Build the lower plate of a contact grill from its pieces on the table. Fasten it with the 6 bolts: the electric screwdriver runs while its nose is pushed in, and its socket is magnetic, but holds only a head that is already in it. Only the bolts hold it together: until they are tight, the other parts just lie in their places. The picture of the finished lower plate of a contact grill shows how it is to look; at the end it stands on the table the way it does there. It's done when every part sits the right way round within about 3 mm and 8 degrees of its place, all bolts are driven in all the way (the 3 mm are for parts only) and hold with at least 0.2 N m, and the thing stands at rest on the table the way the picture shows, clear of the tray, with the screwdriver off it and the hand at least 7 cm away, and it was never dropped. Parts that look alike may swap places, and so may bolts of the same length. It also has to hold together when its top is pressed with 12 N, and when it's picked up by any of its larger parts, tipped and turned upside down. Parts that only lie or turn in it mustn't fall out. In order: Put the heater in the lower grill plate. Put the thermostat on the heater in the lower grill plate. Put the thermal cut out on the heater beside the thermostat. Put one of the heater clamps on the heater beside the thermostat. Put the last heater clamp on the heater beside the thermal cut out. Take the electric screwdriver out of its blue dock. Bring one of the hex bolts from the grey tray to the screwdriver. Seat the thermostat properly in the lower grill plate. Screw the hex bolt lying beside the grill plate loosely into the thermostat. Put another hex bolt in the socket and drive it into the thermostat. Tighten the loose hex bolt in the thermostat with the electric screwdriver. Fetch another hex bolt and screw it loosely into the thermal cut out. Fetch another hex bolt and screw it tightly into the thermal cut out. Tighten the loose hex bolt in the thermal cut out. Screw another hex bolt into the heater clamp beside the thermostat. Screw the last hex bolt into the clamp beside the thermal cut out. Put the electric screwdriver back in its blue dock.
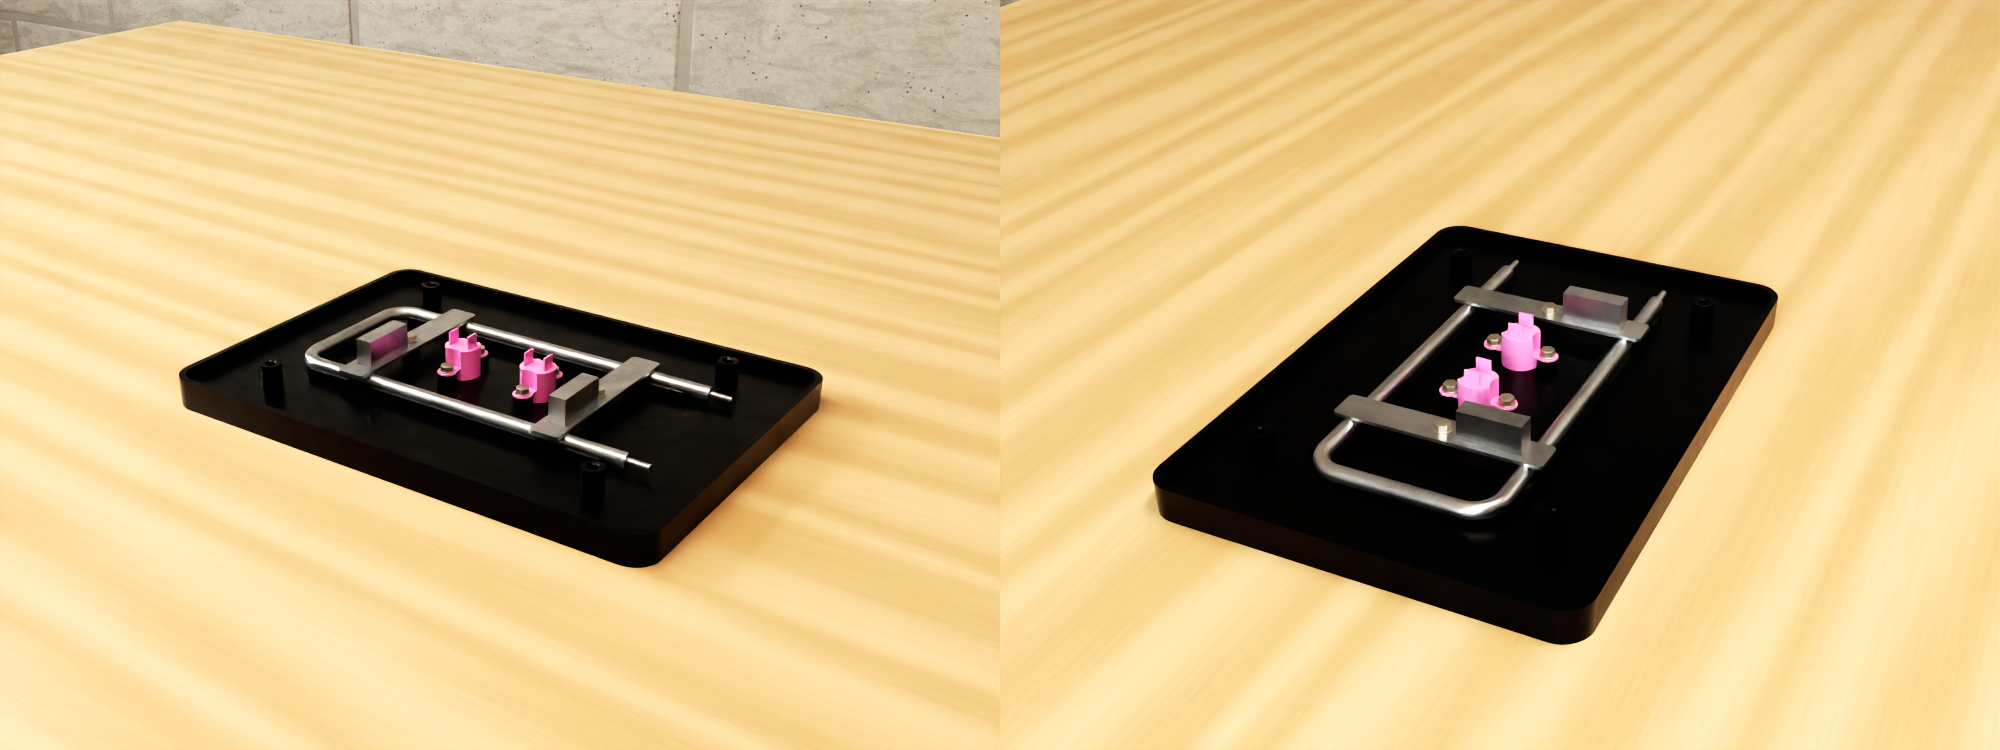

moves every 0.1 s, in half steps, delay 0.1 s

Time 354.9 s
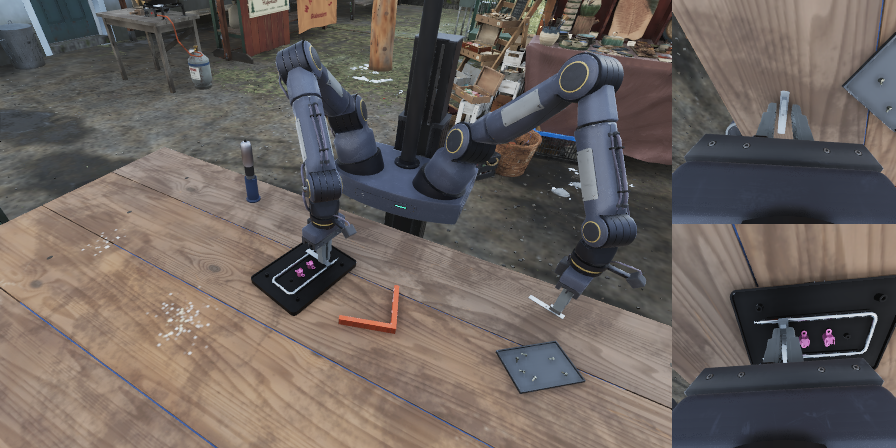C539 R496673425500600501433501426007e479565484 L639672390500600500425500434021e631557443

R498504501502502496500
R498506501
R498506501
hold
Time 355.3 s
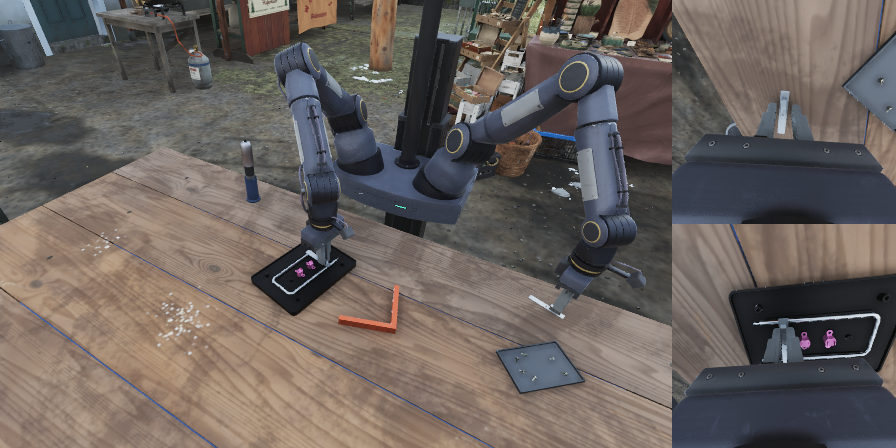C539 R496674425502600502433503426007e478566483 L639672390500600500425500434021e631557443

hold
hold
hold
R500500503
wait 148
R498500501500500500515
R498500501500500500509
hold
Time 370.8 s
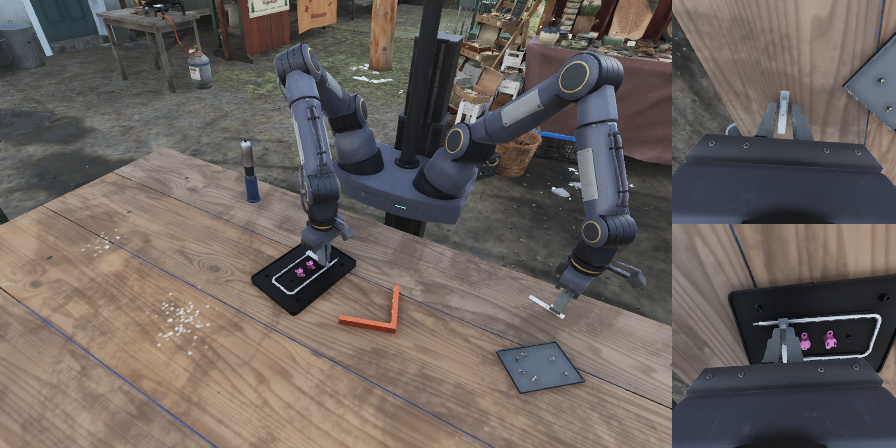C539 R496674425501600502433503426007e478566483 L639672390500600500425500434021e631557443

hold
hold
R500492503 L500502503
R498480504 L498508504498500501500
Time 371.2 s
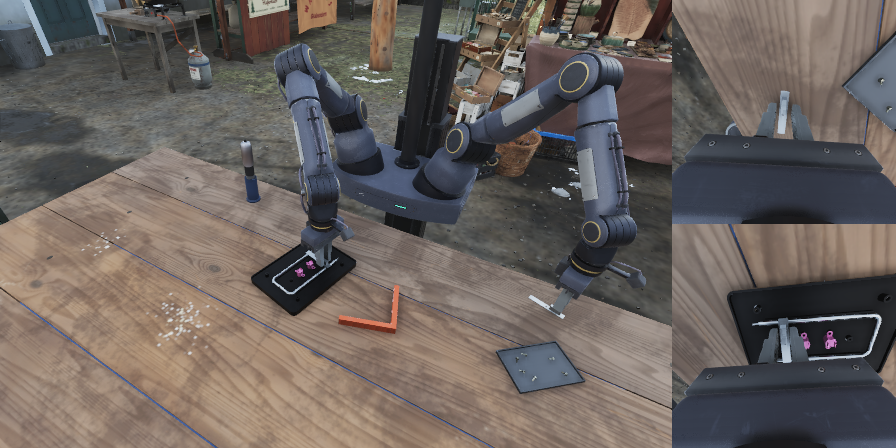C539 R496674425501600502433503426016e478566483 L639672390500600500425500434021e631557443

R498460507 L498514507
R496438508500500500540 L495518507
R485428523500502500540 L495518507
R465428545498504501540 L497516503500500500478
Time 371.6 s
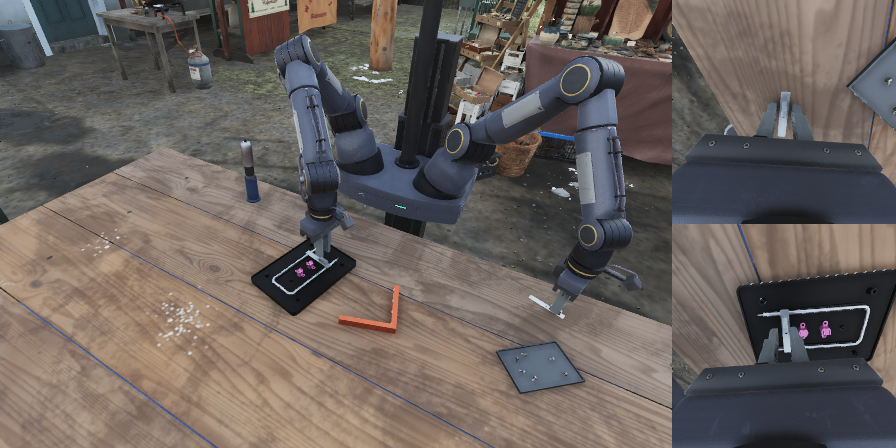C539 R495665426501600502433502426018e478562487 L639676390499600499425499434021e632558442

R447434568498508501532 L498508501
R439442580500508500500
R439450583502508499500
R438452581500508500500
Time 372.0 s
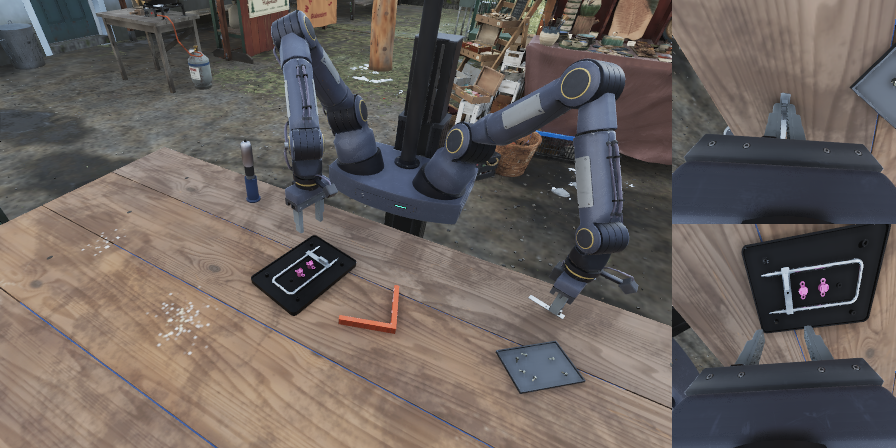C539 R485652439501600501429502430058e475552502 L638678390499600499425499434007e632559440

R439452580500510500500
R439456580500510500500
R436454582501508502500
R433450585501508502500
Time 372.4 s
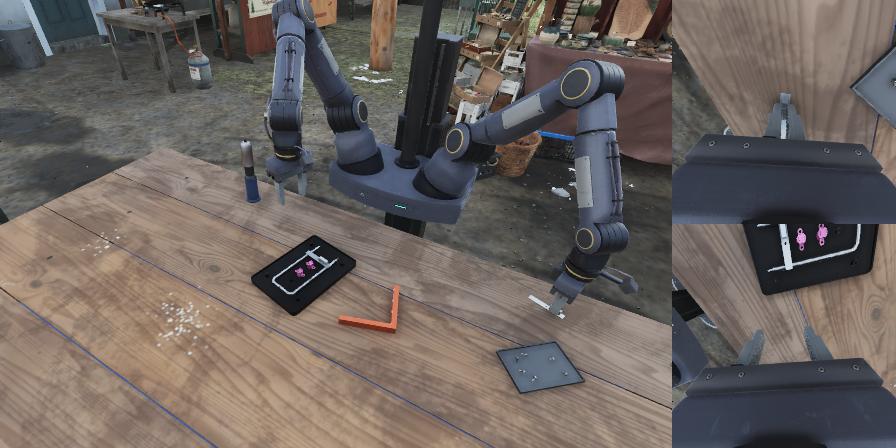C539 R470641458501600501424501435058e474544526 L638678390499600500425499434006e632559440

R433448585500508500500
R433448585500508500500
R433448588500510500500
R439450585501510502500
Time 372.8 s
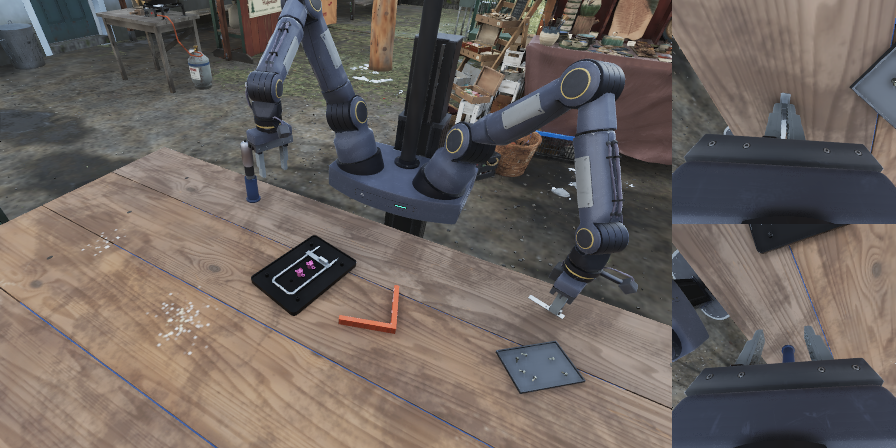C539 R458632473501600500421501439058e478540540 L638678390499600499425499434006e632559440

R440452581501510502500
R441454579500508500500
R439458577500508500500
R438462578501508502500
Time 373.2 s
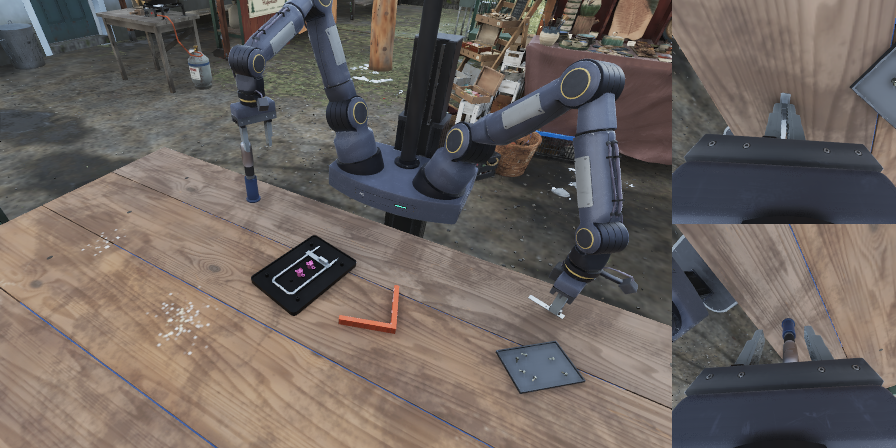C539 R445622490501600500417501444058e484539552 L638678390499600499425499434006e632559440

R447474568501508502500
R457488554500506500500
R473504533500504500500
R485516520
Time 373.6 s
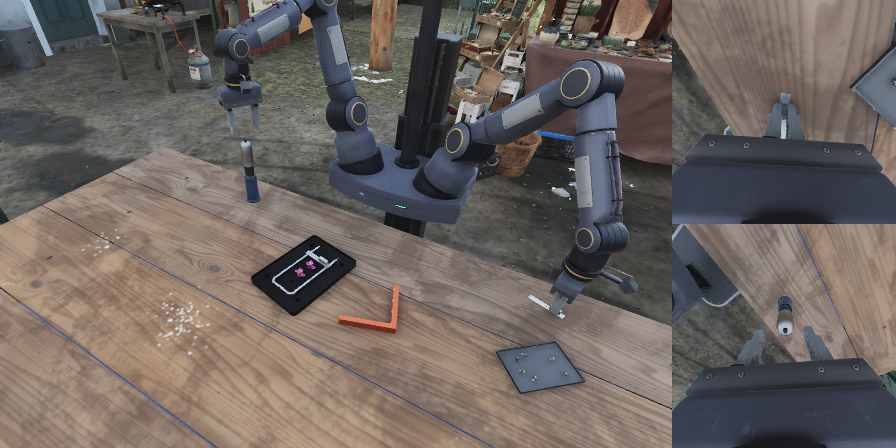C539 R435618502500600500414500449058e488538556 L638678390499600499425499434006e632559440

R495516509
hold
R501502502
hold
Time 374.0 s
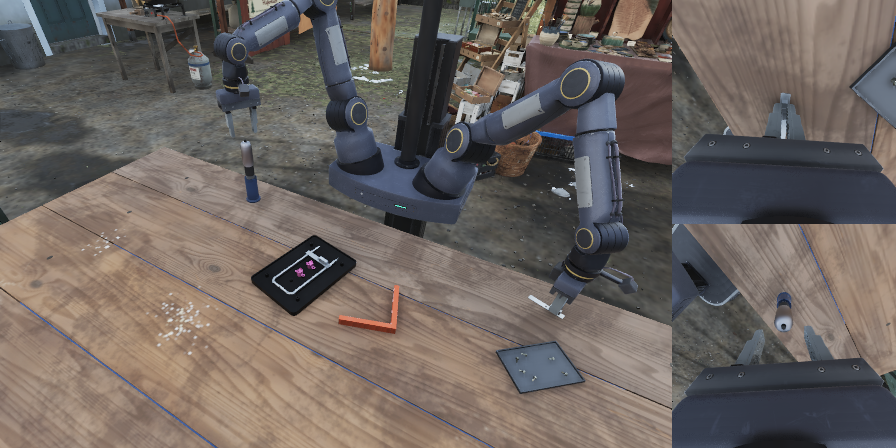C539 R434620504500600500414500449058e488538556 L638678390499600499425499434006e632559440

hold
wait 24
L501488502
L498476501
L490460501
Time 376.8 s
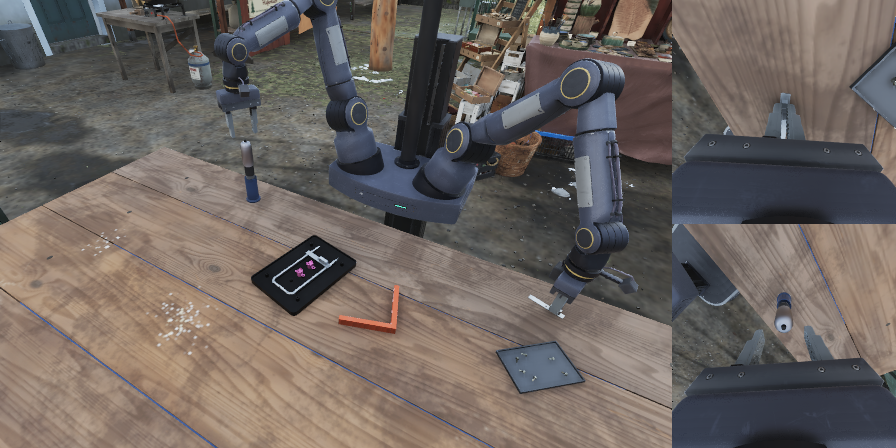C539 R434620504500600501414500449058e488538556 L638677390499600500425499434006e632559441

L478450502
L450452506
L420466510500498500500
L397478514
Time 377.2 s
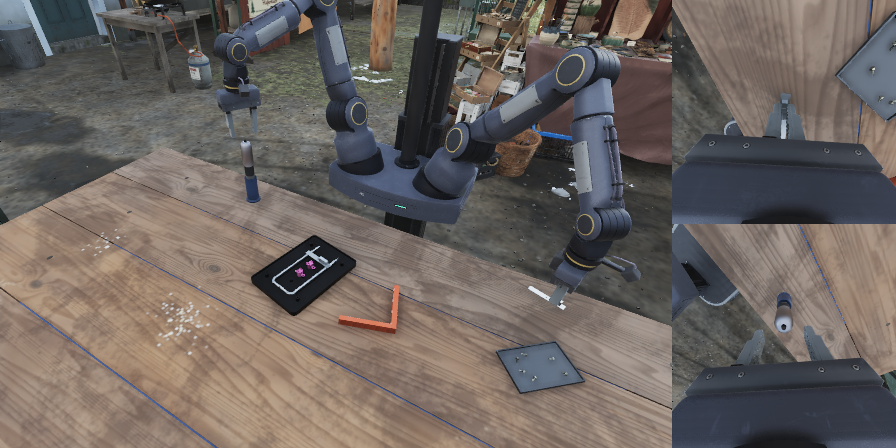C539 R434620504500600501414500449058e488538556 L633668391499600499425499434006e629554445

L389486517500498500500
L391492516500498500500
L391494513500498500500
L393494509501498502500e454498489
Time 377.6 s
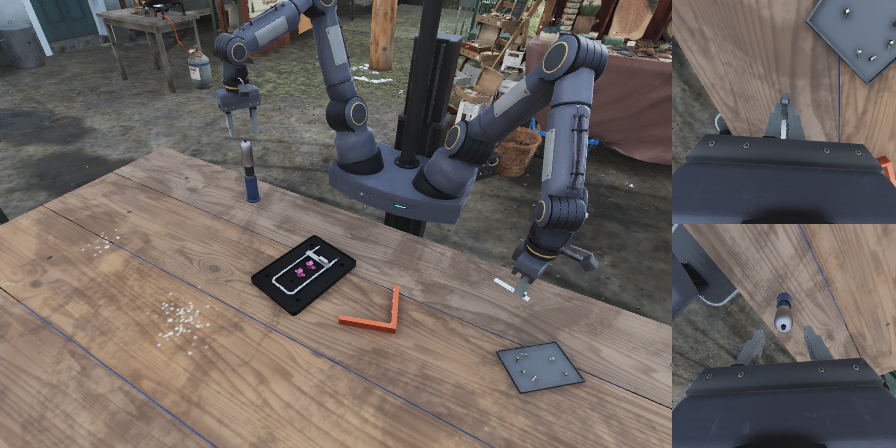C539 R434620504500600501414500449058e488538556 L611665394500600499426499433006e622550447

L396494506501496502500
L397498508
L398500510500498500500
L394500513500498500500
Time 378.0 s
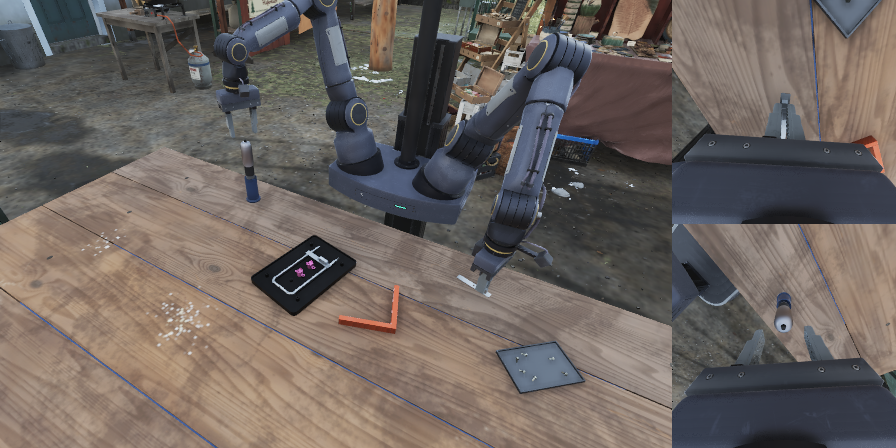C539 R434620504500600500414500449058e488538556 L588665395500600500427500431006e612550444

L388498516500498500500
L385498515500498500500
L385496515500498500500
L388496516500498500500
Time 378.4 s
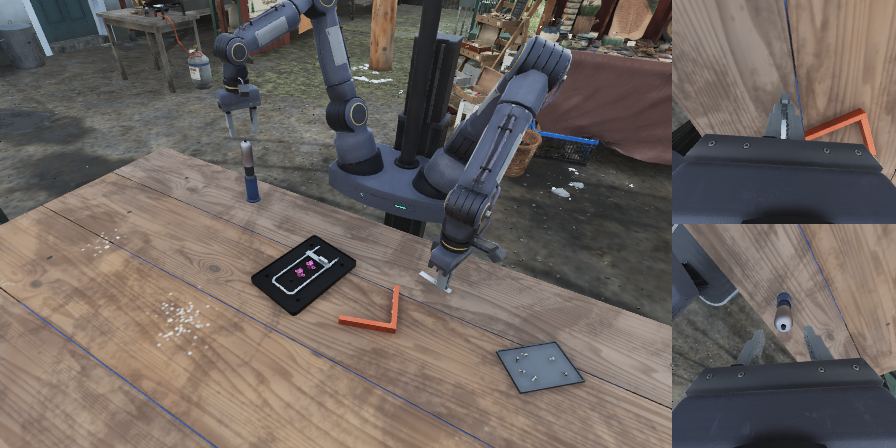C539 R434620504500600500414500449058e488538556 L565665398500600500428500430006e601551440

L391494516500498500500
L394496511501498502500
L397498508501498502500
L396496509500498500500
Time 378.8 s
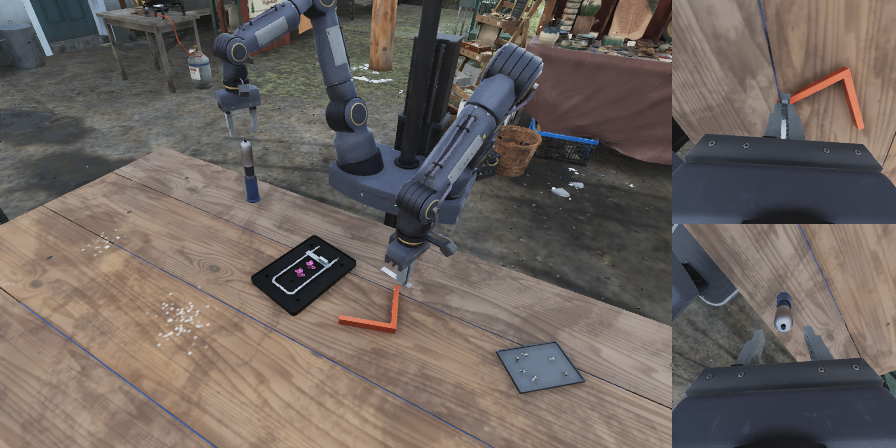C539 R434620504500600500414500449058e488538556 L542664401500600500430501429006e587554438

L388492513500498500500
L390490512500498500500
L400494508500496500500
L397494508
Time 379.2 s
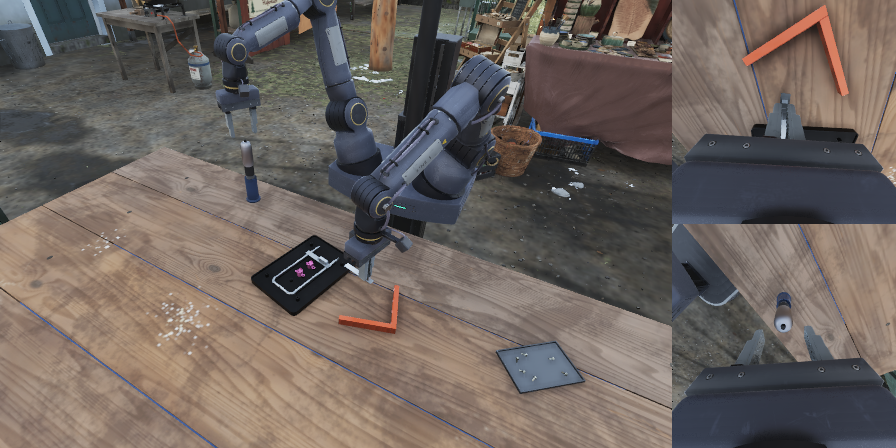C539 R434620504500600500414500449058e488538556 L519663403501600501431501428006e573560437

L395494512
L392496515498498501500
L395500515
L414508509500498500500
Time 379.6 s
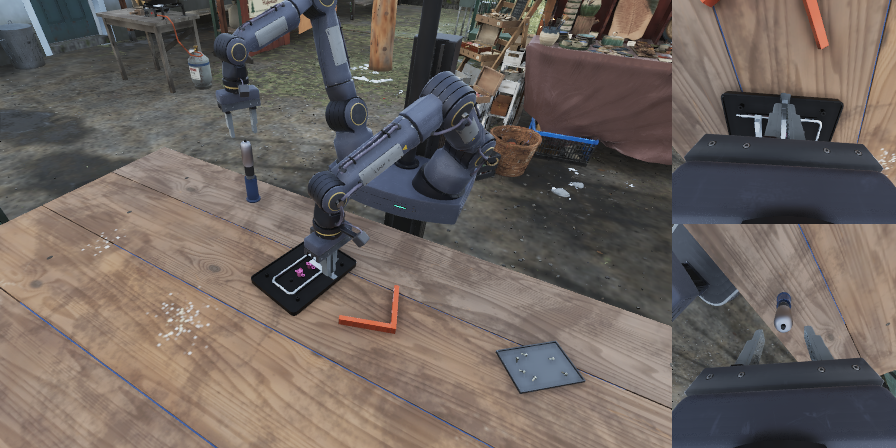C539 R434620504500600500414500449058e488538556 L497662405501600501432502427006e558569438

L436516504
L456530503
L468538506
L484534503
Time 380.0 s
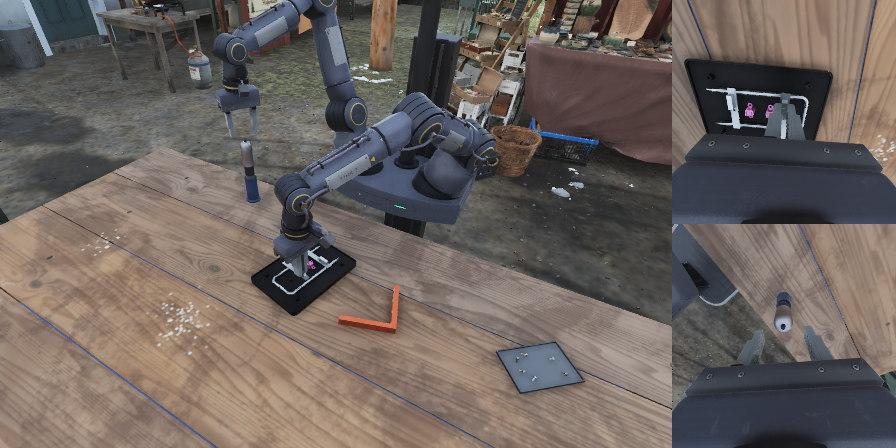C539 R434620504500600500414500449058e488538556 L482666406502600501433502426006e546581440

L496524501
L500514500
L501506502
hold
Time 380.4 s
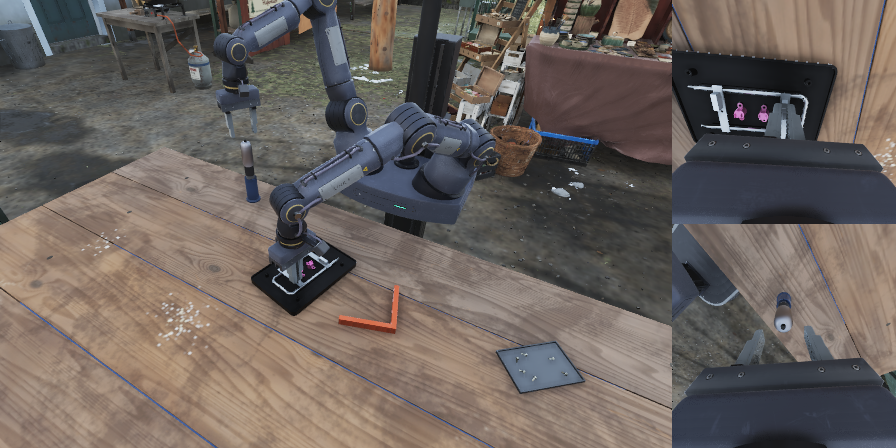C539 R434620504500600500414500449058e488538556 L479672407501600501433502426006e543585439

L501498502500498500500
hold
hold
hold
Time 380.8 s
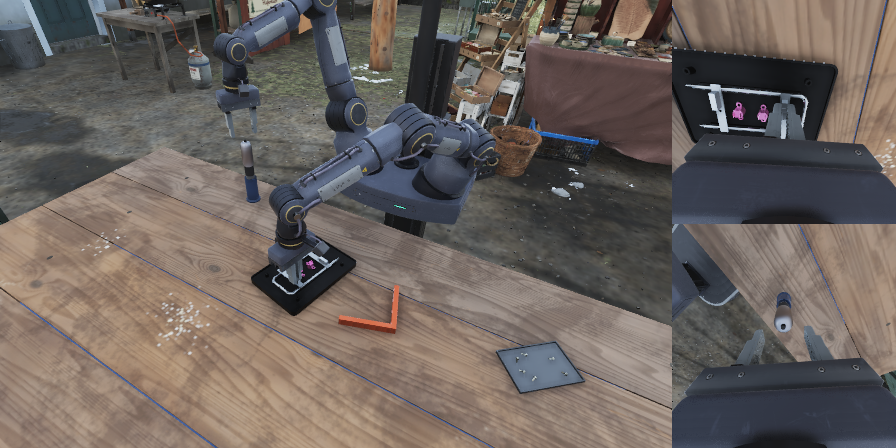C539 R434620504500600500414500449058e488538556 L479672407501600501433502426006e543585439

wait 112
L504500502
L507502502
L506504500
L503504500
L503504500
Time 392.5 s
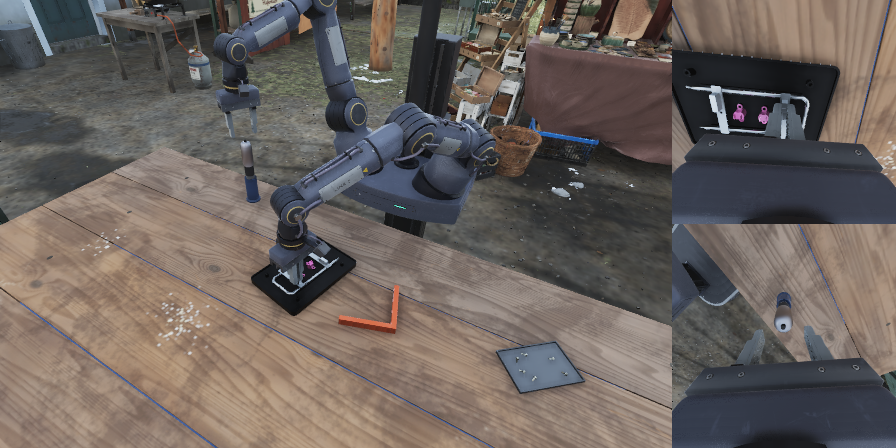C539 R434620504500600500414500449058e488538556 L479673407501600501433502426006e543585439

L503504500
hold
hold
hold
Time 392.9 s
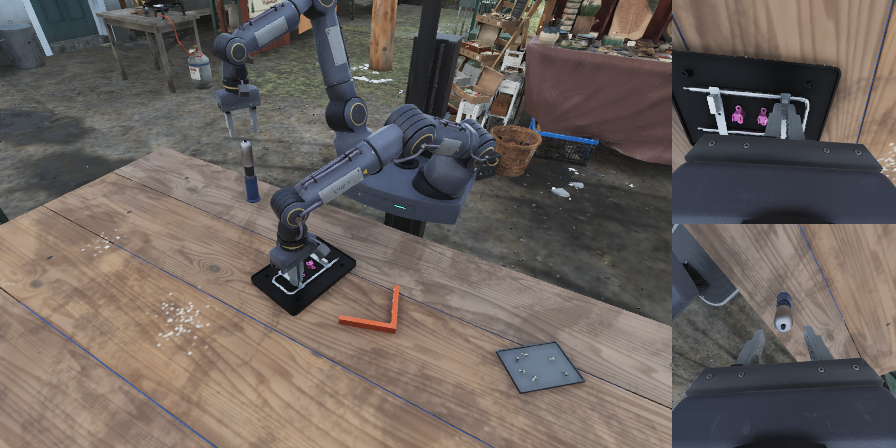C539 R434620504500600500414500449058e488538556 L479674407501600501433502426006e543586439

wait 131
L501498502500500500514
L501498502500500500509
hold
hold
R501500502 L503494500
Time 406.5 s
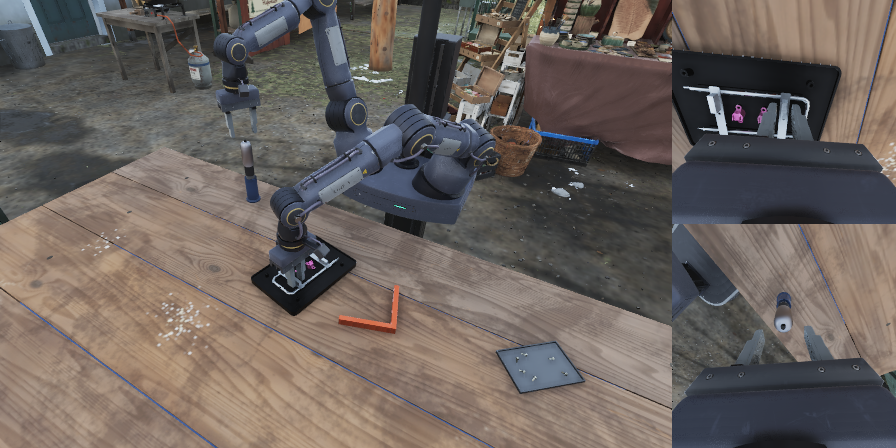C539 R434620504500600500414500449058e488538556 L479674407501600501433502426016e543586439

R503508503 L504484502
R503520503 L506470500
R504534505 L507454499
R505544503 L520448493500498500493
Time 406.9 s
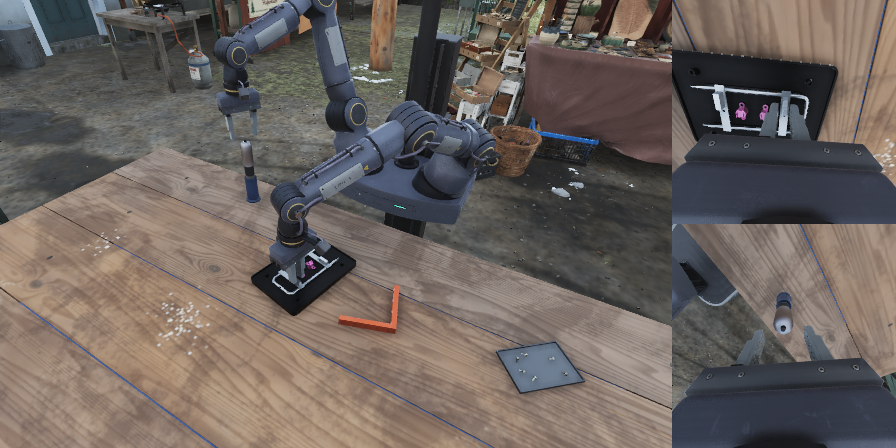C539 R434623504500600500414500449058e488538556 L480670407501600501433502426015e544584440

R505548503 L544454487500494500500
R503544500 L572470476500492500500
R502542499 L593484471500490500500e561446488
R503536497 L604496468500488500500
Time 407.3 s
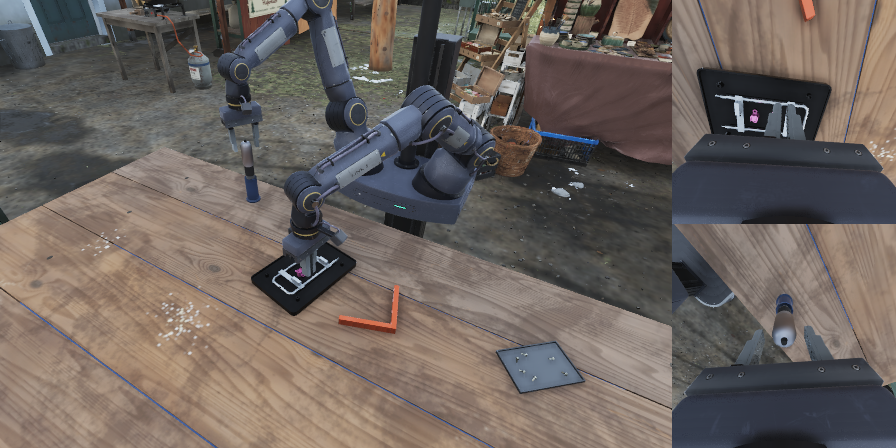C539 R434633505500600501414501449058e485539553 L490662403501600501436501423007e551575439

R503528500 L607500463500486500500
R503516500501500502460 L607502460500486500500
R502504499501500502460 L604502462500488500500
R503500500500500500460 L604502465500488500500
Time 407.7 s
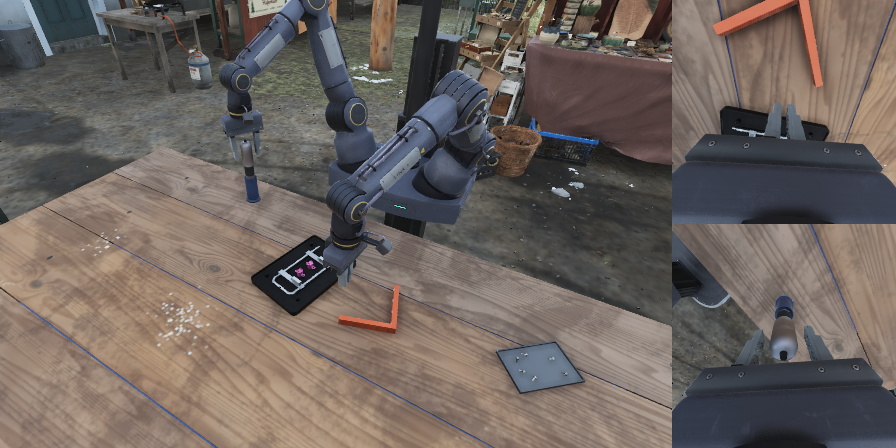C539 R434639504500600501414501449052e482539551 L514662394501600501445501416007e568565435

R501498502498500501460 L605504467500488500500
R501498502498500501462 L608504464500488500500
L610504463500488500500
L605504464500488500500
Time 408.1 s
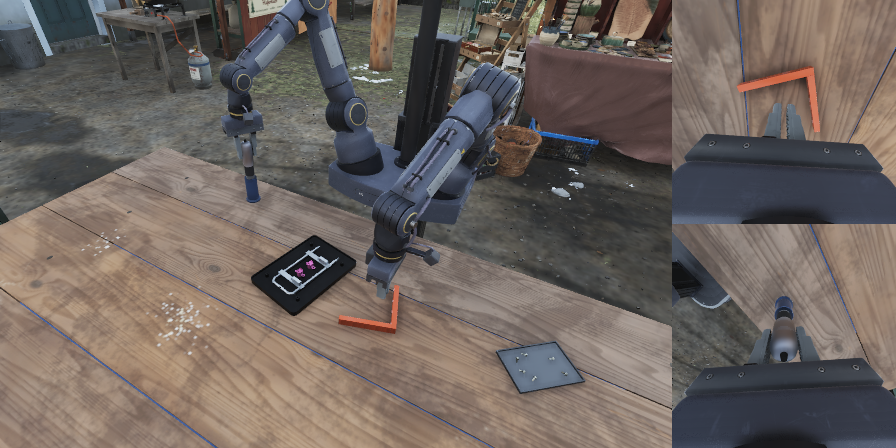C539 R434639504500600500414500449035e483539551 L534663388500600501452501412007e578562433

R501498502500500500500 L601504465499486498500
L603504464499486498500
L604506465500488500500
L604508465500488500500
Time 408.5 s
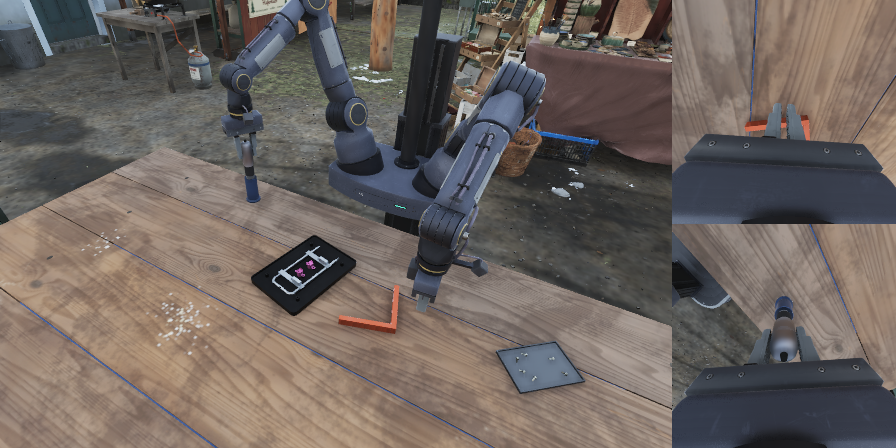C539 R434639504500600500414500449035e482539551 L555664380501600501460501408007e590560432

L603504464500488500500
L597502466500488500500
L595500467498488501500
L598500467497486500500e533508496
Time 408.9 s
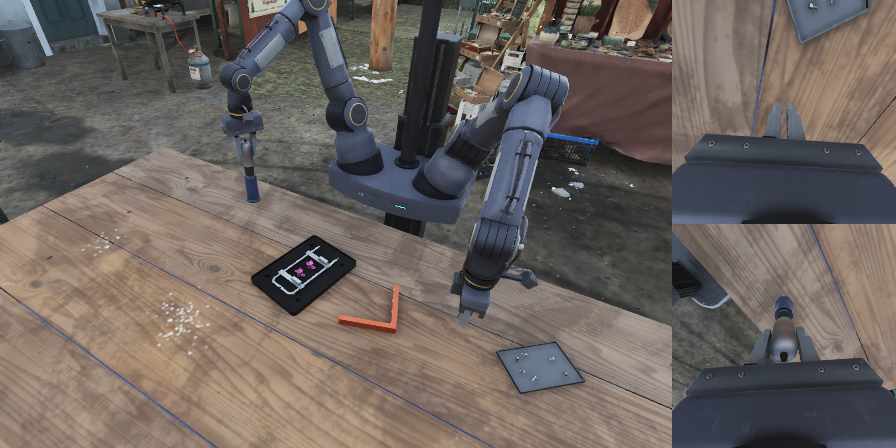C539 R434639504500600500414500449035e482539551 L578666371500600501470501405007e602561430

L602498466499486498500
L605500467500488500500
L613502463500488500500
L605508467500488500500
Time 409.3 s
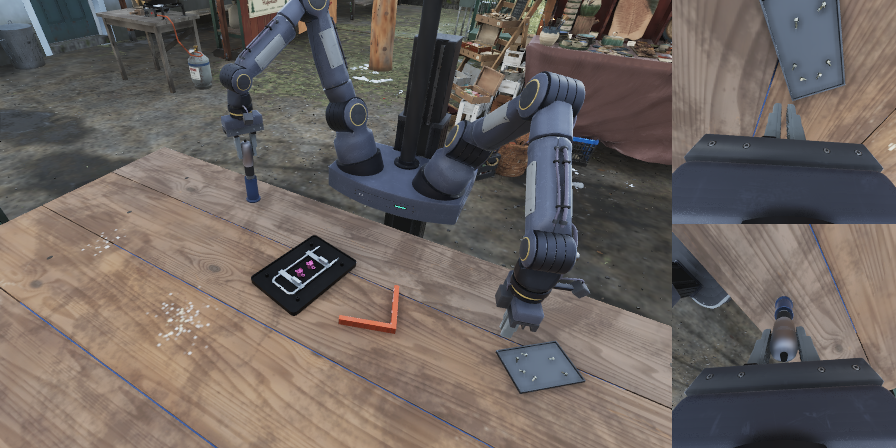C539 R434639504500600500414500449035e483540551 L598666365500600500478500403007e608563429

L589514472500490500500
L571522479500492500500
L554530483499494498500
L536534490499496498500
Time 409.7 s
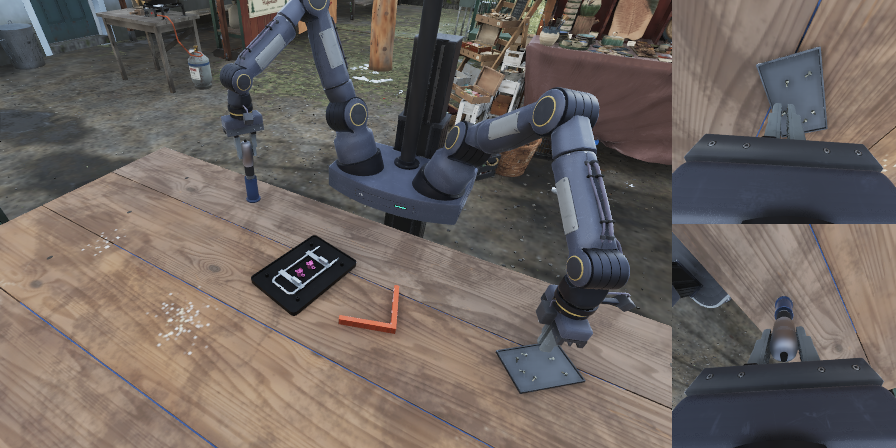C539 R434639504500600501414500449035e483540551 L615670359500600501484501401007e615569425

R501498502 L517530496
L504522499498498501500
L498510501
hold
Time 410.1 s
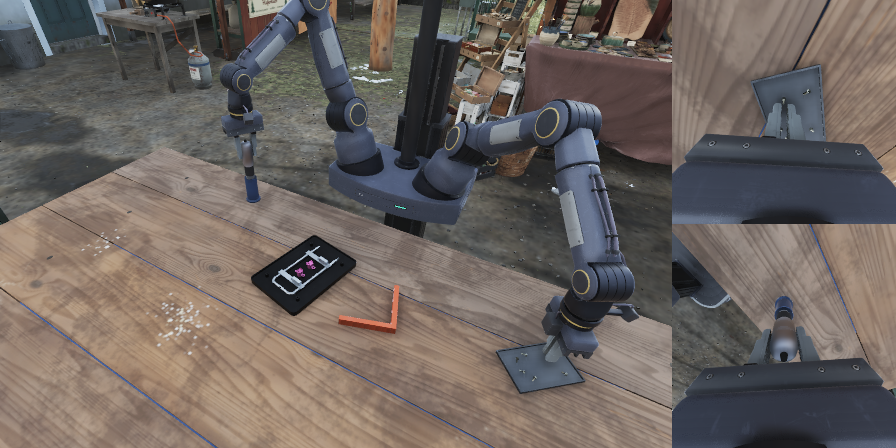C539 R434639504500600501414500449035e483540551 L618675358500600500486500401007e617573423

hold
hold
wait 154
R501492502 L500502503500498500500
R501480502 L500504503500496500500
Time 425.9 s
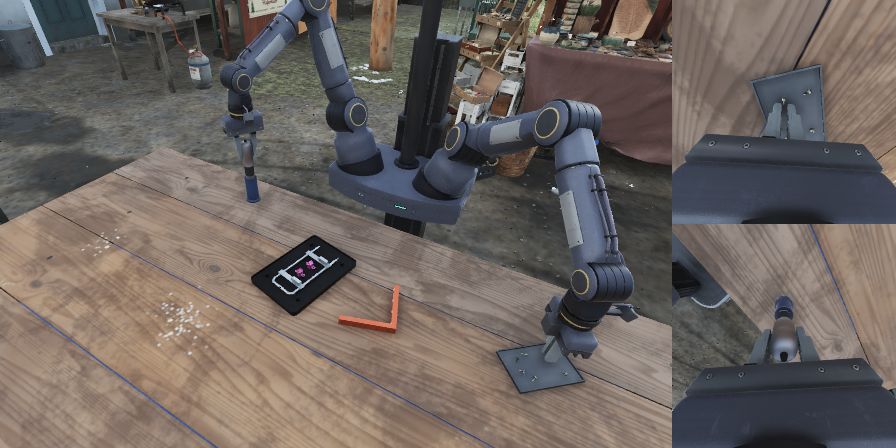C539 R434639504500600501414500449035e483540551 L618675358500600500486500401007e617573423

R500456500 L500506503500494500500
R500432500 L500506503500494500500
R500414500 L500508503
R500406500 L501508502500498500500
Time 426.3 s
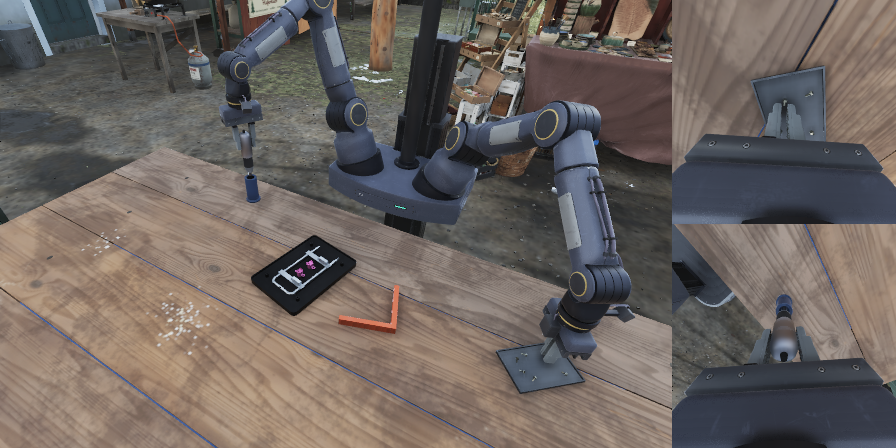C539 R434629504500600501414500449035e485539553 L618677358500600500490500400007e617574422

R502416499
R505428496 L500500500500500500493
R520450483
R538472468
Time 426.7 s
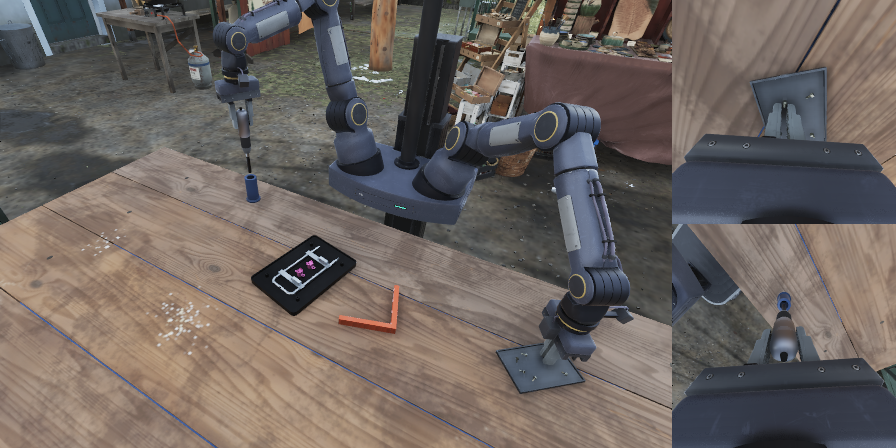C539 R435612503500600501414500449035e489538557 L618678358500600500491500400007e617575422

R561488451
R578496440
R587498432
R590500430
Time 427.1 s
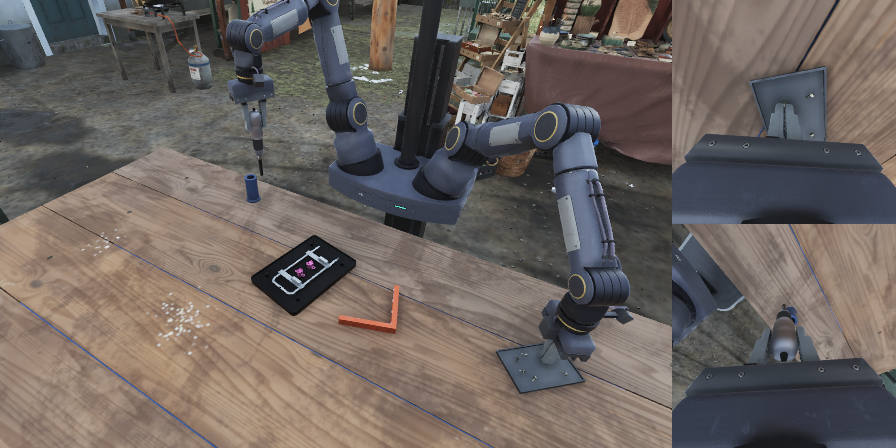C539 R450610490499600501414500449035e489539557 L618678358500600500491500400001e617575422

R590500427
R587502430
R587502430
R588500431
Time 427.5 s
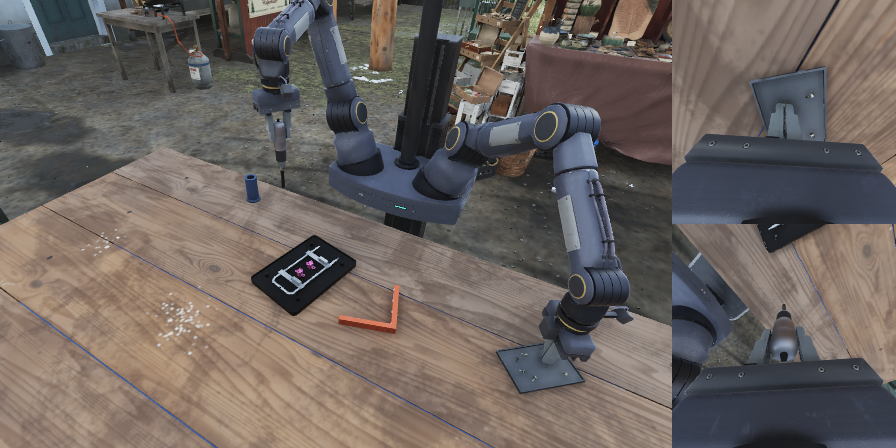C539 R467611476499600501414500449035e486539553 L618678358500600500491500400001e617575422

R586496431
R583494428
R583494428
R583498431
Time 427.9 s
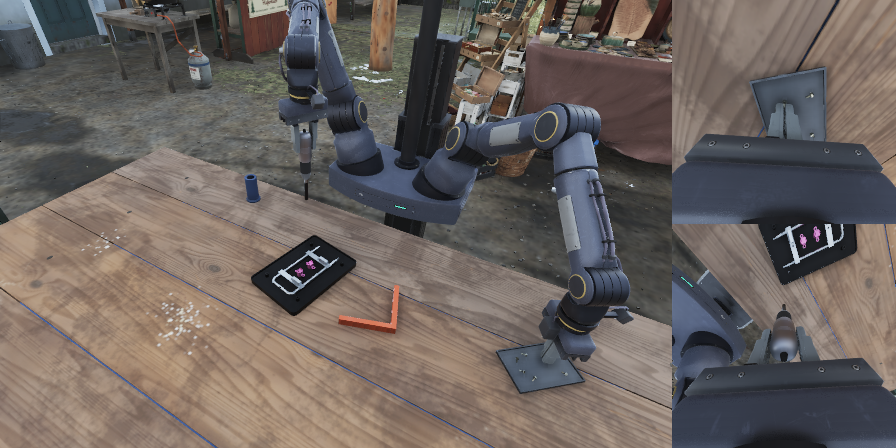C539 R485611461499600501414500449035e481539540 L618678358500600500491500400001e617575422

R584500432
R585498434
R578496437
R566496445500500500500
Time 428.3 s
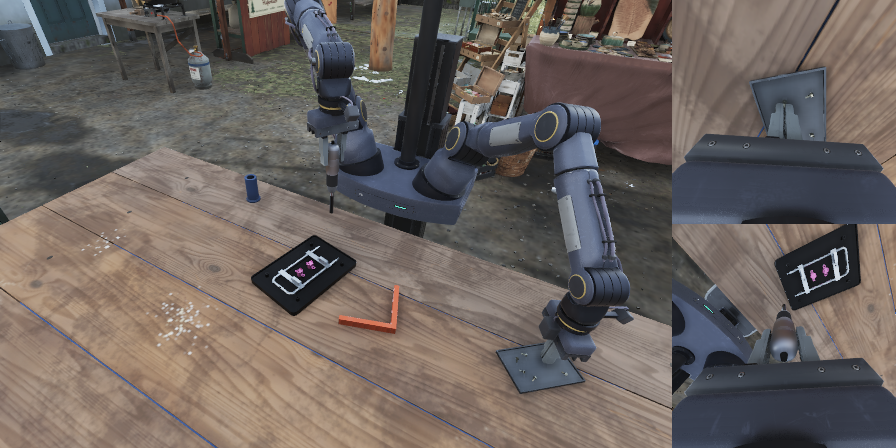C539 R502611446499600501414500449035e481541523 L618678358500600500491500400001e617575422

R552496456e511514439
R536494475
R518494490
hold
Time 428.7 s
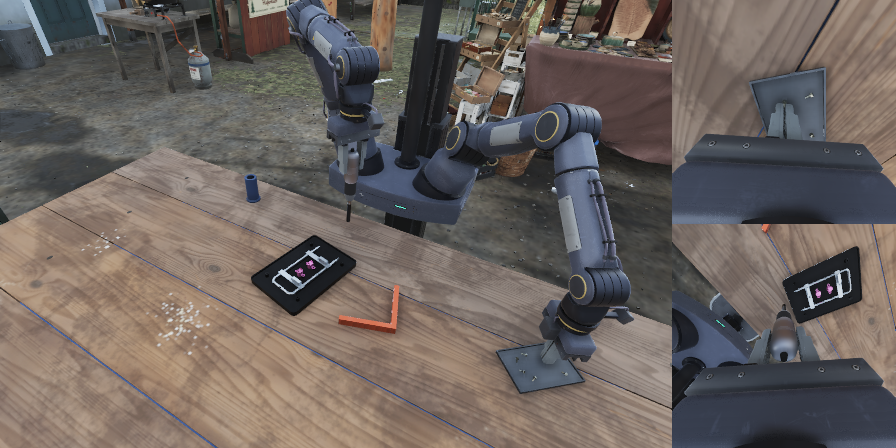C539 R513610438499600501414500449035e484544510 L618678358500600500491500400001e617574422

hold
hold
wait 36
L500496503
L500488503
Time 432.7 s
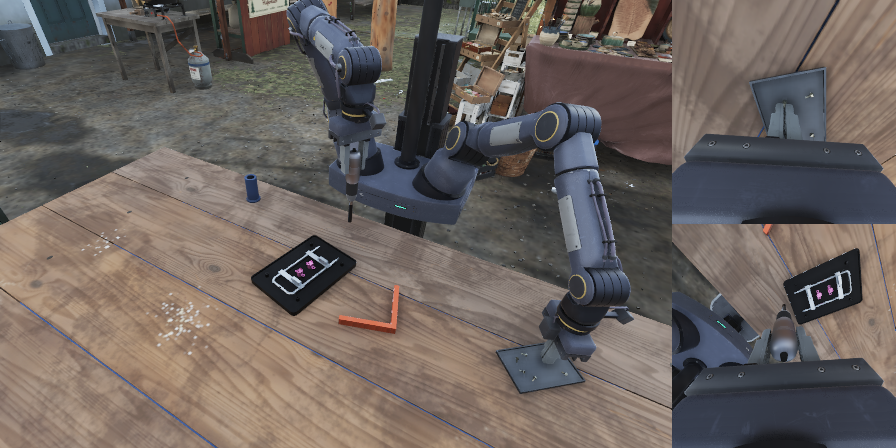C539 R513610438499600501414500449035e484544510 L618678358500600500491500400001e617574422

L497476503500498500500
L485466513501490504500
L469464526505478509500
L448470541512462514500
